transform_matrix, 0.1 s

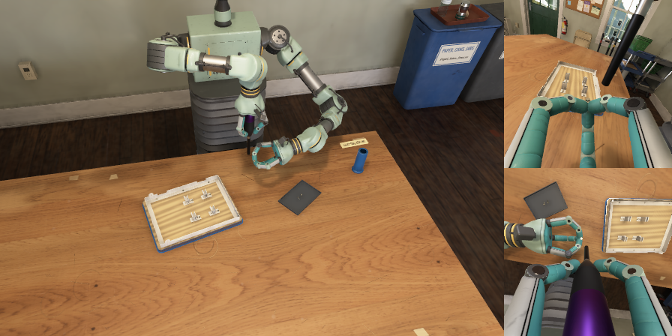R 499 11 298, 1 -3 -100, -28 -96 2, 24, tips 0 -22 145, 17 8 144, -17 8 144. L 512 27 150, 13 -97 -20, -67 -23 71, 0, tips 0 8 131, 7 -4 131, -6 -4 131. Base. Camera 1464 -190 1165, -67 15 -73, 20 98 2
right matrix: 0.958 -0.285 0.014 0.499 -0.284 -0.958 -0.027 0.011 0.021 0.022 -1.000 0.298; gripper: 0.024; thumb: 0.000 -0.022 0.145; index: 0.017 0.008 0.144; middle: -0.017 0.008 0.144
left matrix: 0.736 -0.665 0.126 0.512 -0.044 -0.232 -0.972 0.027 0.676 0.710 -0.200 0.150; gripper: 0.000; thumb: 0.000 0.008 0.131; index: 0.007 -0.004 0.131; middle: -0.006 -0.004 0.131
base: 0.000 0.000 0.000

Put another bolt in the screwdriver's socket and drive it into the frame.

right matrix: 0.959 -0.285 0.015 0.499 -0.284 -0.958 -0.026 0.011 0.022 0.021 -1.000 0.299; gripper: 0.009; thumb: 0.002 0.003 0.130; index: -0.014 -0.013 0.116; middle: 0.006 -0.005 0.129
left matrix: 0.553 -0.822 0.136 0.507 0.005 -0.160 -0.987 0.014 0.833 0.547 -0.085 0.154; thumb: 0.000 0.007 0.130; index: 0.004 -0.002 0.129; middle: -0.005 -0.003 0.130
